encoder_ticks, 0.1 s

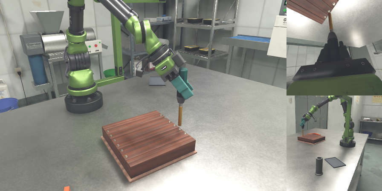R joints 9 16 20 109 26 30 -66, 482 141 188, 48 41 -78, -64 76 0, 33. Camera 847 -312 432, -72 56 -41, 62 78 -2
2154,2231,2276,3285,2343,2389,1298,33

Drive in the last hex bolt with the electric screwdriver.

2147,2258,2263,3241,2318,2407,1306,0
